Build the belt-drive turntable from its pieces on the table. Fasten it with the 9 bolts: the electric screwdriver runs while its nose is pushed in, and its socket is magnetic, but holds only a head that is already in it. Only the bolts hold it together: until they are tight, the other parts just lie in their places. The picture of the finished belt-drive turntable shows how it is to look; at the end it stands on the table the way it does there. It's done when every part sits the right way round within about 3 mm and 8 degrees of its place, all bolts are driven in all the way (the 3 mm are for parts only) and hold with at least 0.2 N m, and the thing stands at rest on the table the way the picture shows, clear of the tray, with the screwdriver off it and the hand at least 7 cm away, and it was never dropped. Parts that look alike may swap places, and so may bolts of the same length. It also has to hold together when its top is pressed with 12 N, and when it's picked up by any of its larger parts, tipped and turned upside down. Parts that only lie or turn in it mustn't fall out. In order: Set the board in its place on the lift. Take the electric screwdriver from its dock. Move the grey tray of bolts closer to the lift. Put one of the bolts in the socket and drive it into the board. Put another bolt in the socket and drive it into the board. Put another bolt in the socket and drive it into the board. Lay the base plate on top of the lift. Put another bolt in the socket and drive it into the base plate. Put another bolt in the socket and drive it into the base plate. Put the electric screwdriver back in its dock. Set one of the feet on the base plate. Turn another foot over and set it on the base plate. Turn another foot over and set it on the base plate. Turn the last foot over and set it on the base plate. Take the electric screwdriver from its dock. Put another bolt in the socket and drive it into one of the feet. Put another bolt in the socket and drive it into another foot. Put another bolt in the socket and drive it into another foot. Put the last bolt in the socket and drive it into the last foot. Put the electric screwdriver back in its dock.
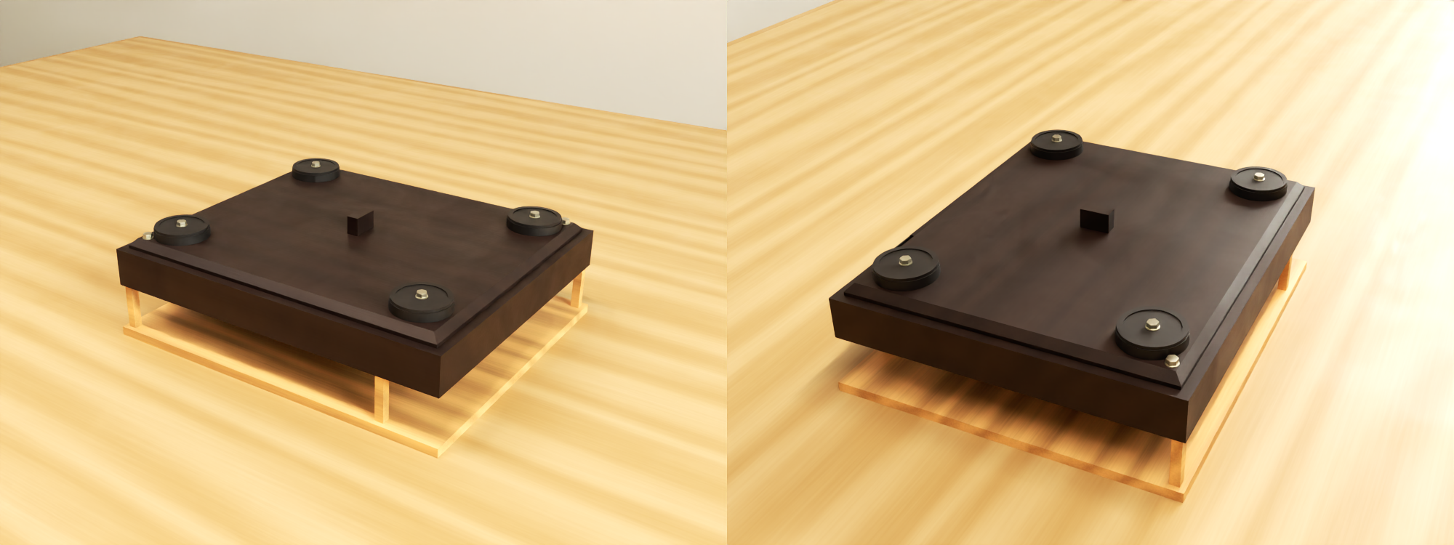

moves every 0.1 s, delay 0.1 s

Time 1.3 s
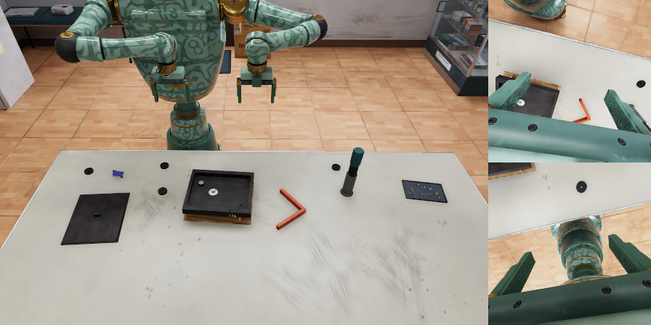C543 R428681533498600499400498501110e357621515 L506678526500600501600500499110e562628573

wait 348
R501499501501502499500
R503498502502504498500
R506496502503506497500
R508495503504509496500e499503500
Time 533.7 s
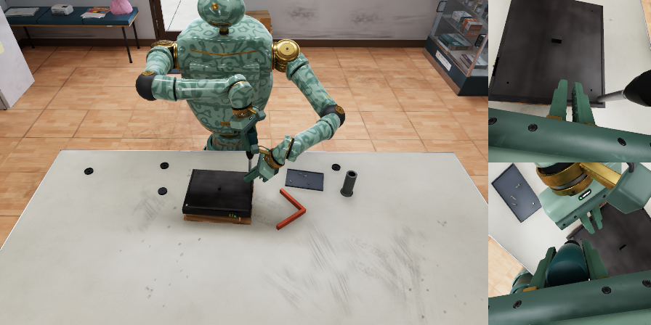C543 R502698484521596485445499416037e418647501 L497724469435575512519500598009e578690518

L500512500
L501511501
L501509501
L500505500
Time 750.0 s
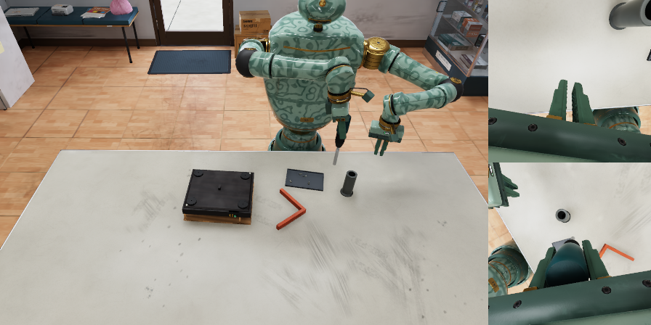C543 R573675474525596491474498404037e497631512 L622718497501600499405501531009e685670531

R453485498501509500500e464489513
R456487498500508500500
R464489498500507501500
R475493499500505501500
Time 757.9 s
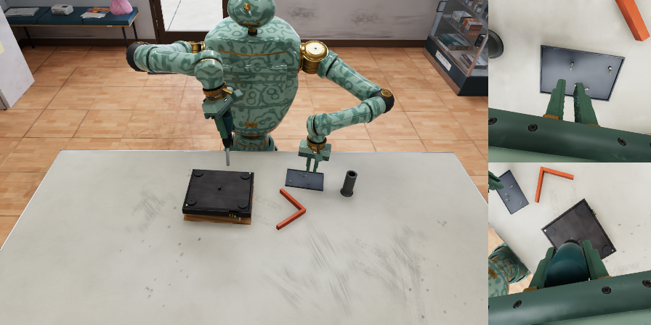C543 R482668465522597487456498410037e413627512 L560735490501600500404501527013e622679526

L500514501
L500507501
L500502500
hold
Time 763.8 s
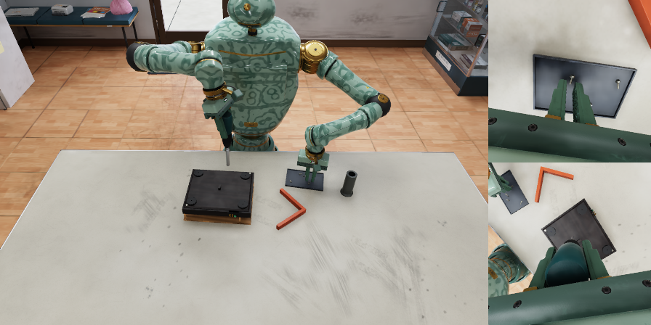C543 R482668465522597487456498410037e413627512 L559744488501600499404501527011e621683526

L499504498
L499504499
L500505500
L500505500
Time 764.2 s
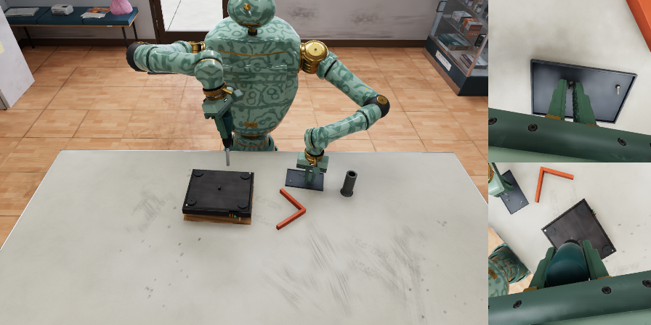C543 R482668465522597487456498410037e413627512 L559746487501600499404501527011e620684525

L500504501
L500499501
hold
hold
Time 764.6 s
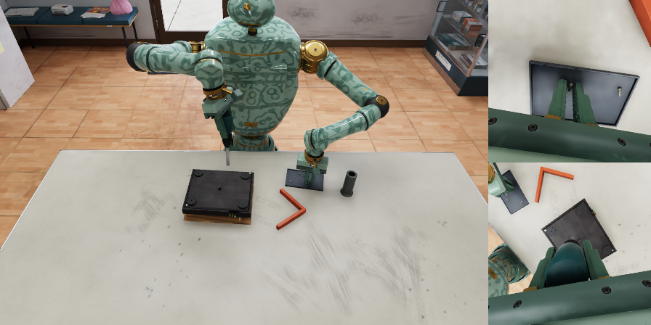C543 R482668465522597487456498410037e413627512 L559747487501600499404501527011e620684525

hold
hold
hold
L500500500
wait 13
L500499501500500500497
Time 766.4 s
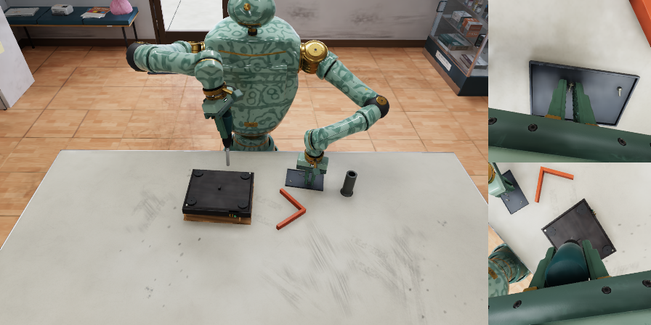C543 R482668465522597487456498410037e413627512 L559747487501600499404501527011e620684525

hold
L500500500500500500497
hold
hold
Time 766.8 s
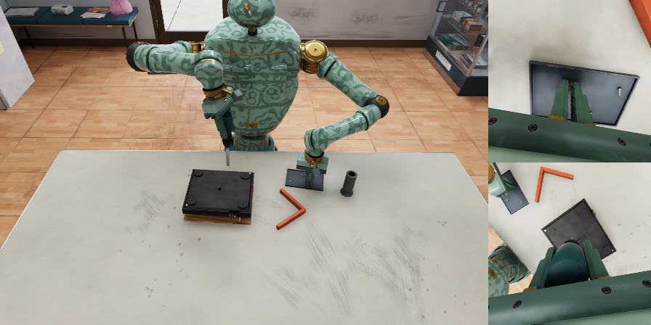C543 R482668465522597487456498410037e413627512 L559747487501600499404501527006e620684525

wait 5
L500498501
L499495501
L499493500
L499498500
L500504500
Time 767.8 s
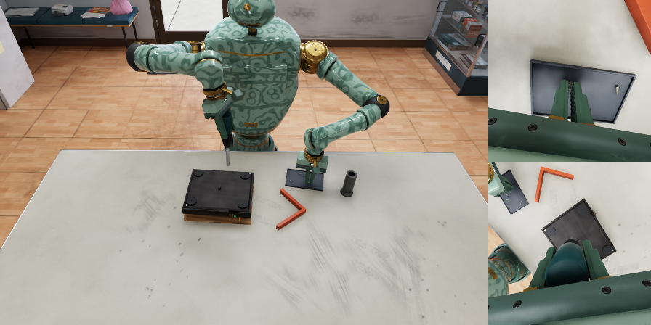C543 R482668465522597487456498410037e413627512 L559745487501600499404501527006e620684525

L500504501
L500501501500500500506
hold
hold
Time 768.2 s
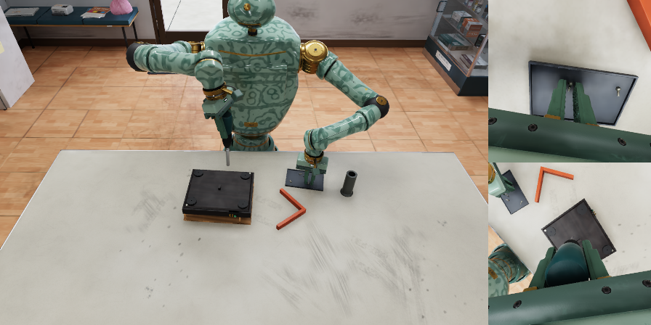C543 R482668465522597487456498410037e413627512 L559747487501600499404501527012e619684525

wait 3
L500498500
L500496500
L500494501500500500503
L501492505
L501492509500500500496
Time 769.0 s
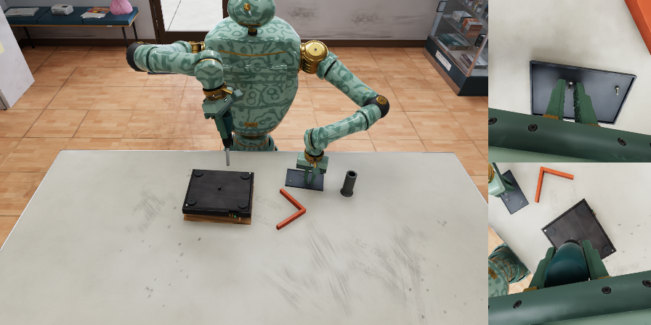C543 R482668465522597487456498410037e413627512 L559745487501600499404501527015e620684525

L502494509
L501496506500500500496
L500498503
hold
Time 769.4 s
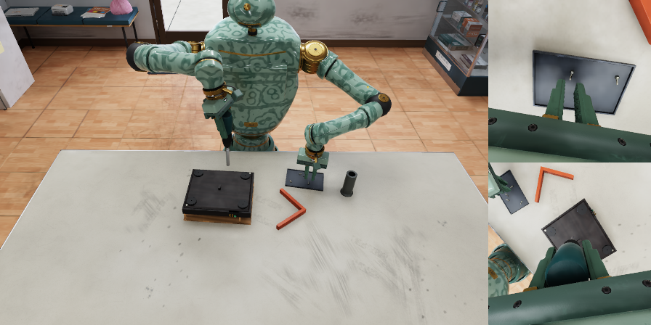C543 R482668465522597487456498410037e413627512 L559743490501600499404501528015e621682526

L500500501
hold
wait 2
L500499501500500500503
hold
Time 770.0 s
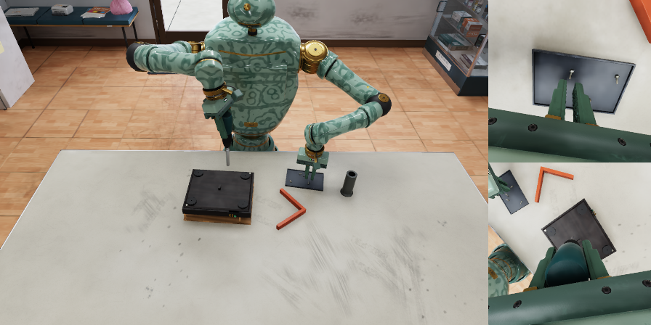C543 R482668465522597487456498410037e413627512 L559743490501600499404501527013e621682526

L500499500500500500496
hold
L500500501500500500497
hold
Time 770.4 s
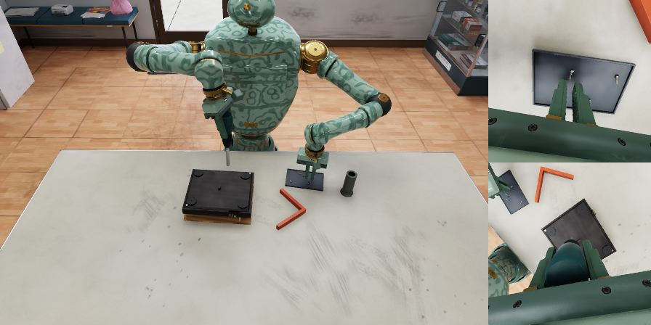C543 R482668465522597487456498410037e413627512 L559743490501600499404501527008e621682526

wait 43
L500500500
hold
L499502499500499500500
L498503498
L498503498500499500500
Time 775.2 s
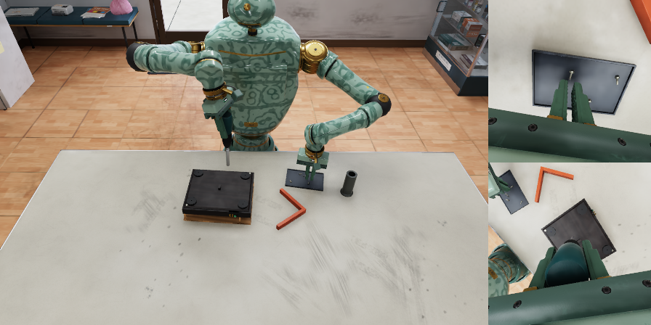C543 R482668465522597487456498410037e413627512 L559744490501600499404501527008e621683526

L499503499
L500504499499499500500
L500504500
L500504500
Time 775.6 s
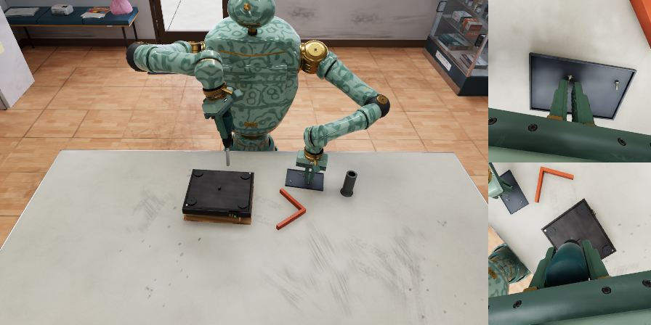C543 R482668465522597487456498410037e413627512 L559745489501600499403501526008e620684525

L500505500
L500504501
L500503501
L500499501
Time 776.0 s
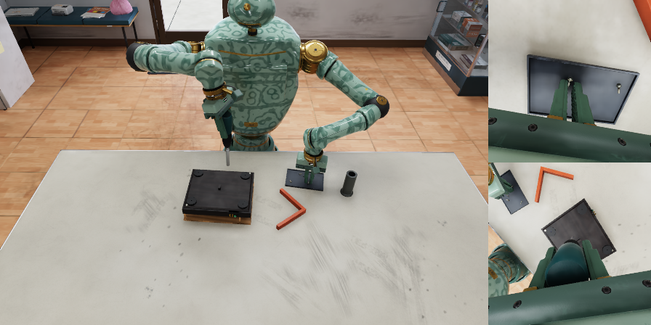C543 R482668465522597487456498410037e413627512 L558747489501600499403501525008e620684526

hold
hold
hold
hold
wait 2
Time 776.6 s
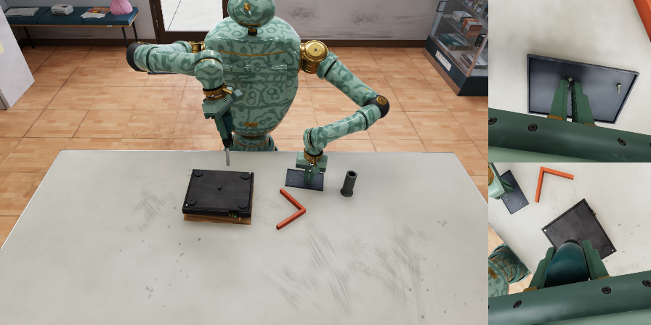C543 R482668465522597487456498410037e413627512 L558747489501600499403501525008e620684526

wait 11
L500500500500500500492
hold
hold
hold
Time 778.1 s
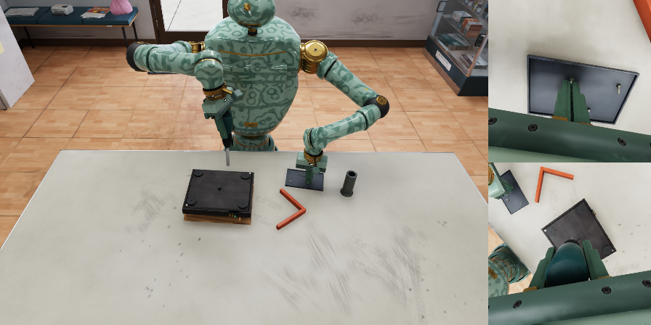C543 R482668465522597487456498410037e413627512 L558747489501600499403501525001e620684526

hold
hold
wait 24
R503499501 L500497501
R508499501500501500500 L500491501
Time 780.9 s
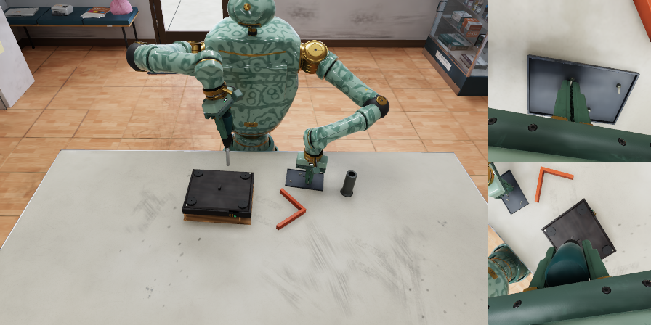C543 R482668465522597487456498410037e413627512 L559747489501600499403501525002e620684526

R517499500500503500500 L500483500500501502500
R529500500500504500500 L498474498501504504500
R540501499500506500500 L494473495501510509500
R547502498499507500500 L489480491501517516500
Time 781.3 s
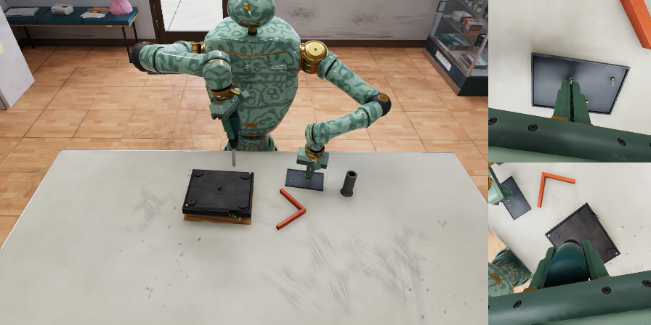C543 R490668464522597487453499412037e419626510 L558740488498600499404498528002e621681525

R550502498499507500500 L486486488501522521500
R551501499499508500500 L484489487499523523500
R551500499499508500500 L484490486497522524500
R550500498499508499500 L485490487495521524500
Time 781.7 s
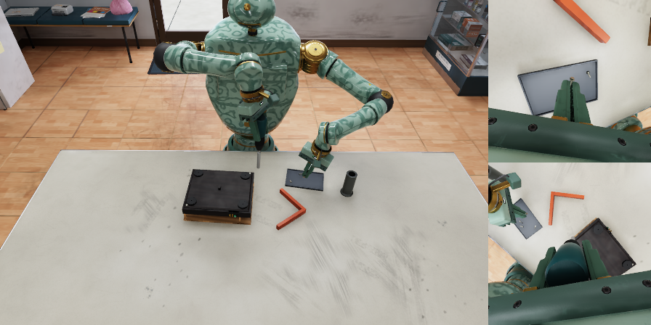C543 R511670463519597485443498418037e438624507 L552733483471596505421473555002e623681527

R546501498499507499500 L485489487493521525500
R540503498499506499500 L485489486491520525500
R528506499500504499500 L485489486489518525500
R513509500500502500500 L486488487488516525500
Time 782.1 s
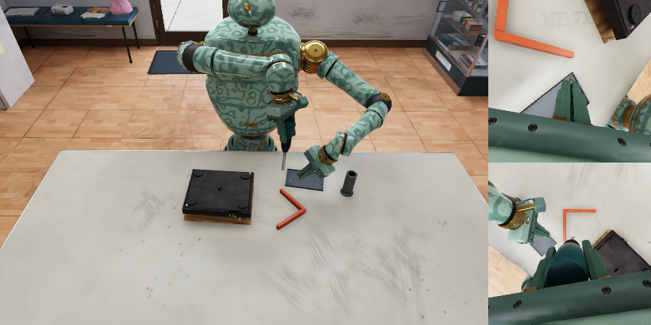C543 R531671462518597482435498424037e460626507 L546729477441580511456456578002e622684528

R503508500e503501501 L486488488487515525500
L486488487486515525500
L486488487484513525500
L486488487483511525500
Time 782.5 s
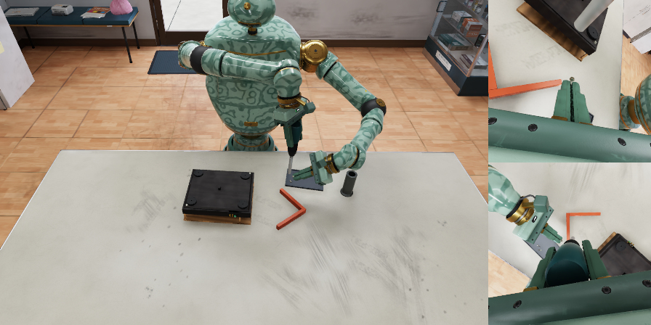C543 R535674461518597482433498425037e463627508 L540724471418556516492463592002e618689527

R500498501 L488488487484509524500
L489488488484507523500
L491489491486505519500
L494492494490503514500
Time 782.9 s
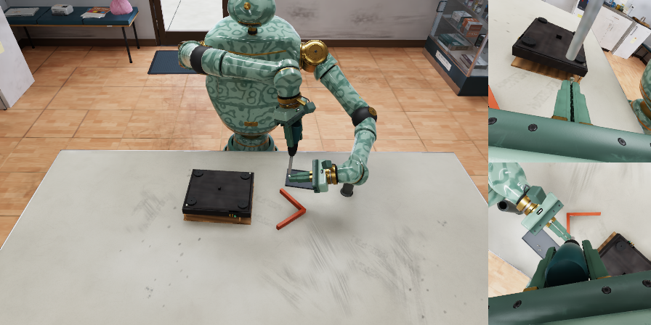C543 R535674462518597482434498425037e464627508 L535719465405527518515488598002e609696523

L497496497495501508500
L499498499498500503500
hold
hold
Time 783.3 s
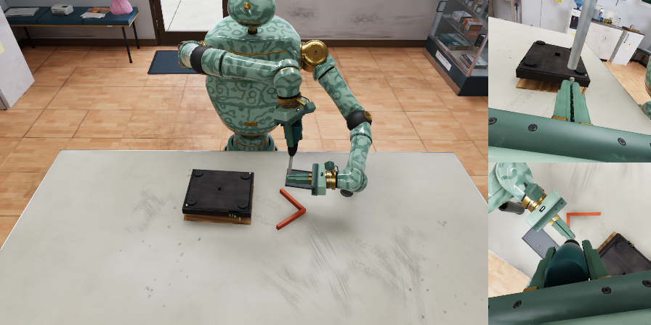C543 R535674462518597482434498425037e464627508 L533717463403515519519499598002e606698522

hold
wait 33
R499500502
R499503502
R498504503
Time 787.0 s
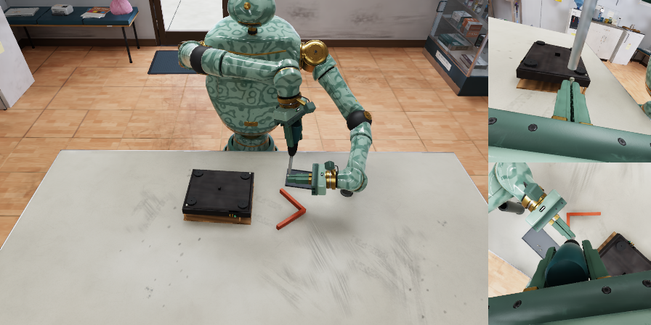C543 R535675462518597482434498425037e463627508 L533717463403515519519500598002e606698522

R498505504
R498504503
R498503503
hold
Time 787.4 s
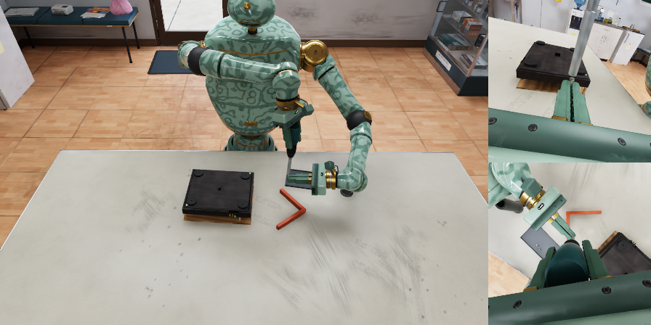C543 R534677463518597482434498425037e461628507 L533717463403515519519500598002e606698522

hold
hold
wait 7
R500499501
R501500501
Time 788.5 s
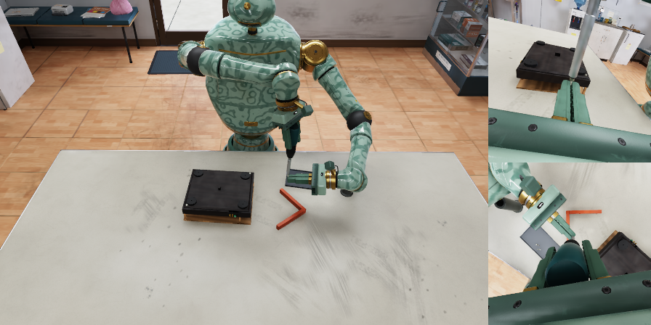C543 R534678463518597482434498425037e461628507 L533717463403515519519500598002e606698522

R501501501
R501502501
R500502501
R500502501 L499498501
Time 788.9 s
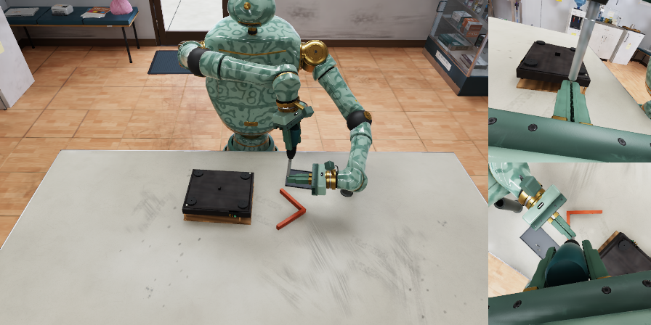C543 R534679463518597482433498425037e461629507 L533717463403516519519500598002e606698522

R500503501 L499497501500500502500
R500504501 L499497501501500505500
R500505501 L499497500501500508500
R500505501 L499497500501500509500
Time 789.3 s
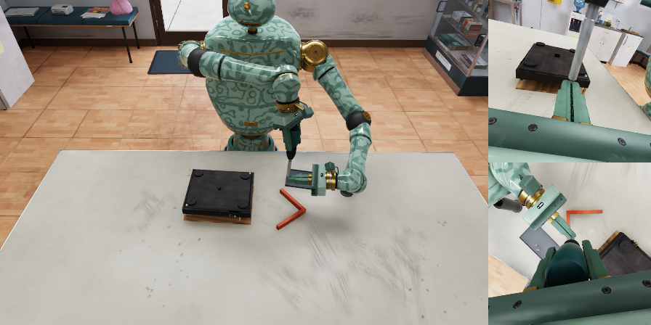C543 R534680463518597482433498425037e461629507 L533717463402512519519499598001e605699522

R500505501 L499496501502500508500
L499496501502500507500
L499496501501500506500
hold
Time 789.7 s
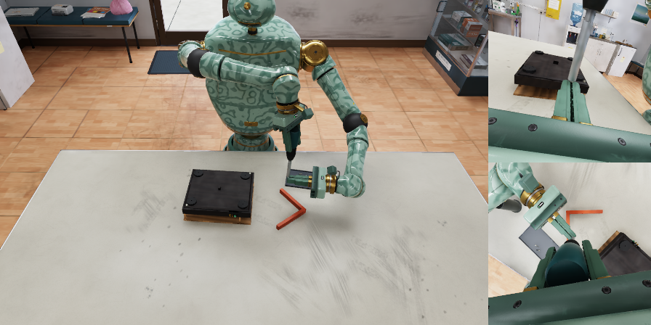C543 R534681463517597482433498425037e461629506 L533717463402502519519499598002e603701522

R500501501500500499500
R500499501
R500498501
R500499500
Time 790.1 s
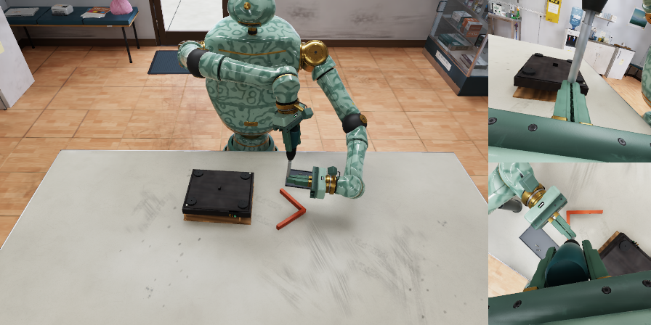C543 R534680463518597482434498425037e461629506 L533717463402500519519499598002e602702522

hold
hold
hold
hold
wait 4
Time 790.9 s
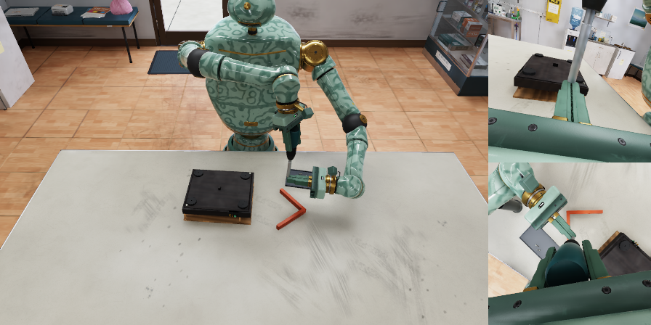C543 R534680463518597482434498425037e461629506 L533717463402500519519499598001e602702522

hold
hold
hold
hold
R500500501
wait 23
L499499500500500500514
hold
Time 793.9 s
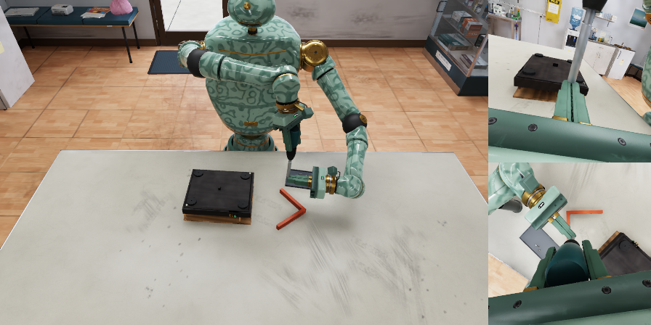C543 R534680463518597482434498425037e461629507 L533717463402500519519499598001e602702522

R500499501 L500498501
hold
L500500501
hold
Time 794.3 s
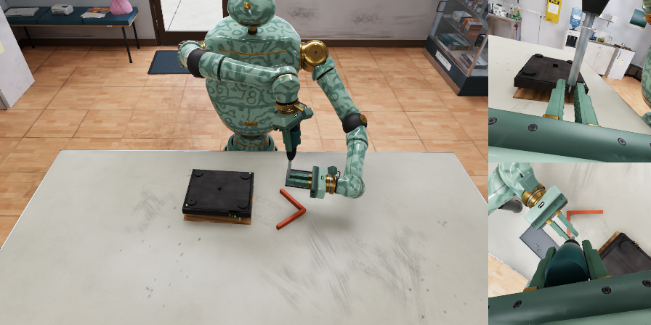C543 R534680463518597482434498425037e461629506 L533717463402500519519499598015e602702522

L502500500
L507500500
L512500500502500498500
L516502501506500492500
R497498501 L515505505512499486500
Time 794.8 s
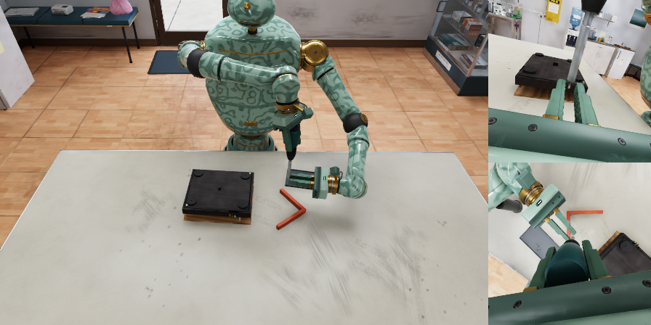C543 R534680463518597482434498425037e461629506 L536717463402501519519498598015e603701522

R493499503 L507507510518497480500
R485499505500501500500 L501507514521495476500
R474498507500502500500 L499507515522493474500
R463497509500502500500e461488500 L499507514521491474500
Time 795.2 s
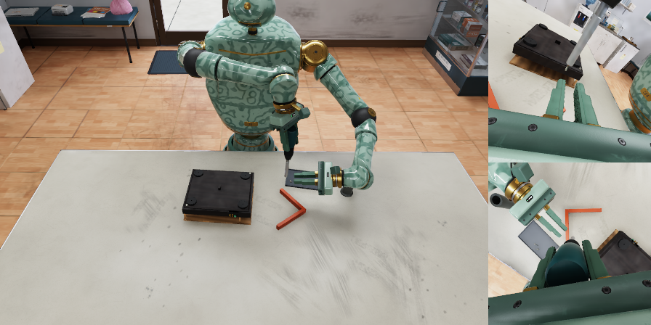C543 R531681464518597482433498426037e457628506 L539720466404524518510470595015e612696525

R456498511 L498508514520489475500
R453498513501502500500 L499508515520487475500
R452497513501503500500 L500506514518486475500
R452499513 L501508514517484475500
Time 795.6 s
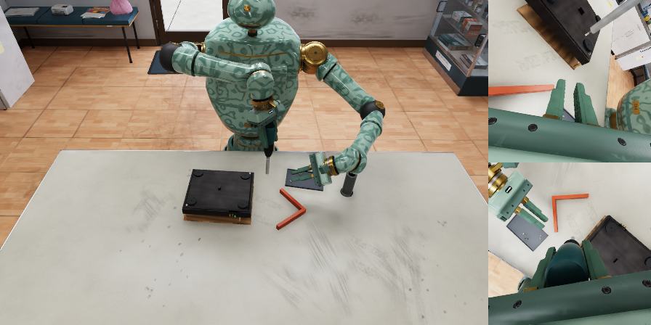C543 R514680468518596481431499428037e437624507 L539723472417553515479444580015e619690527

R453500512500502501500 L501507513516481476500
R453500511500503501500 L501507513515480476500
R452500512e457498518 L501506514513479476500
R451499512501502500500 L501506514511478476500
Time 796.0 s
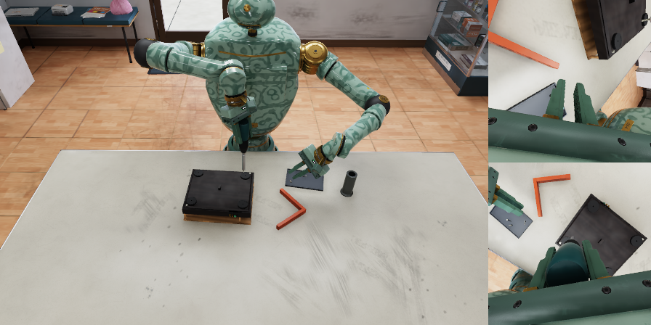C543 R493681473517596480428498430037e417623512 L539727478438578511439443555015e621684526

R450498513501503500500 L501505514509476477500
R450499513 L502505514507475477500
R452500513500502501500 L501504514506475477500
R455501512500502501500 L501504514504474478500
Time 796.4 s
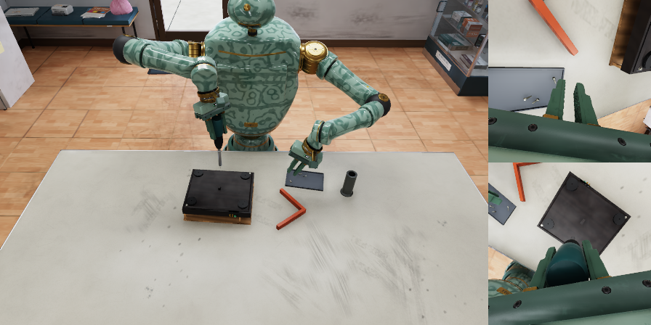C543 R472681479517596480426499433037e398625522 L540729484466594505408465521015e619680522

R460502511501502501500 L502507514501473479500
R469507509 L502513512499477482500
R482514506500501500500 L502523508499485487500
R492518503 L501527504500492493500
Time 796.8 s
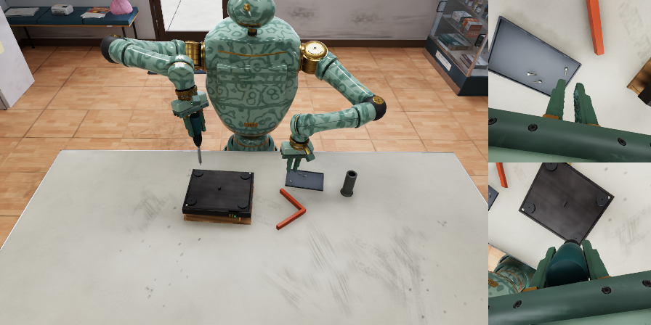C543 R455683483516597480424499435037e385630532 L541733490494600500402495483015e612679515

R498515501 L500521502
R500508501 L500512502500499499500
R500502501 L501505501
hold
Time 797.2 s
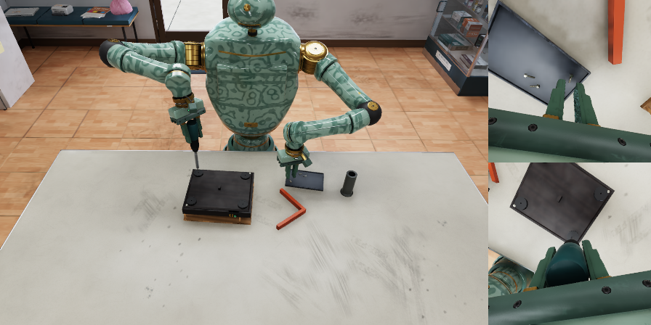C543 R453689484516597480424499435037e383634533 L541742491501600500403501475015e609683514

hold
L500499501
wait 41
R500499501
R500500501
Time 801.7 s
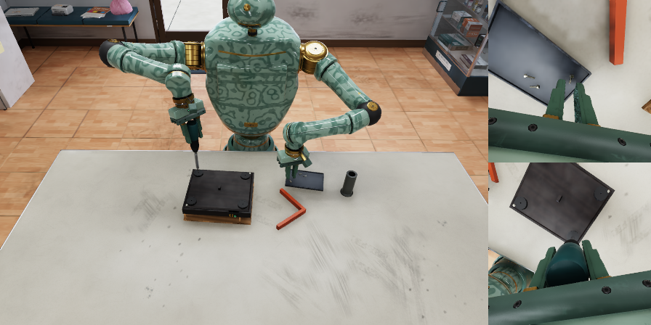C543 R453690484516597480424499435037e383634533 L541743491501600500403501475015e609683514

R500501501
R500502501
R500502501
R500503501
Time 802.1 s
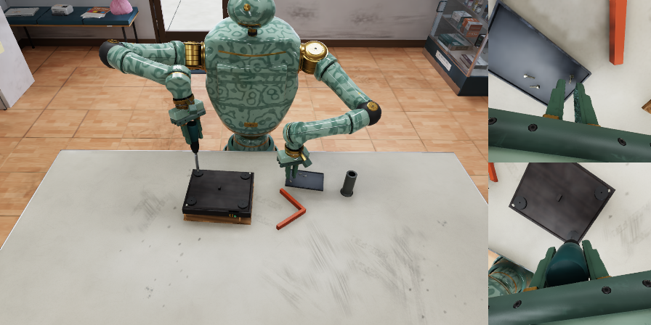C543 R453691484516597480424499435037e383634533 L541743491501600500403501475015e609683514

R501503501
R501503500
R501502500
R501502501
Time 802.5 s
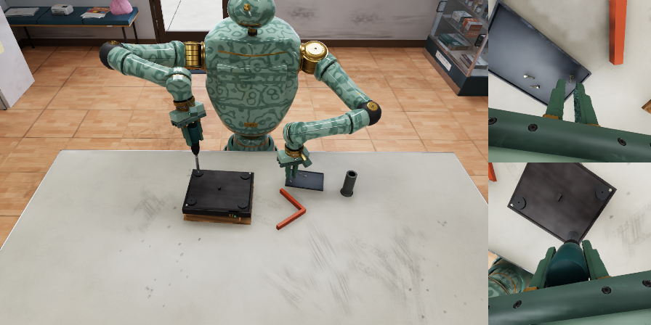C543 R453693484516597480424499435037e383635532 L541743491501600500403501475015e609683514

R501502501
R500502501
R500502501
R500498501
